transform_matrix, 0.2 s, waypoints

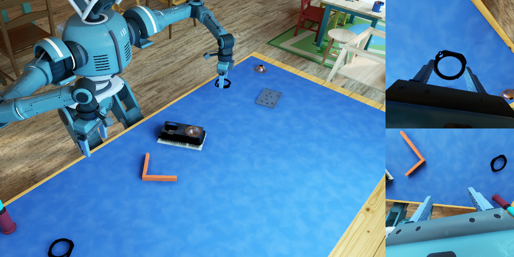R 409 -310 245, 0 0 -100, 35 -94 0, 85. L 350 442 109, 0 1 -100, -44 90 0, 72. Base. Camera 1223 -737 1056, -51 56 -65, 73 68 2
right matrix: 0.938 0.347 0.001 0.409 0.347 -0.938 -0.003 -0.310 0.000 0.004 -1.000 0.245; gripper: 0.085
left matrix: -0.898 -0.439 0.001 0.350 -0.439 0.898 0.005 0.442 -0.004 0.004 -1.000 0.109; gripper: 0.072
base: 0.000 0.000 0.000

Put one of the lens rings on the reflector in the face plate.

right matrix: 0.938 0.347 0.001 0.410 0.347 -0.938 -0.003 -0.310 0.000 0.003 -1.000 0.245
left matrix: -0.895 -0.447 -0.007 0.366 -0.447 0.895 0.002 0.394 0.005 0.005 -1.000 0.117; gripper: 0.062
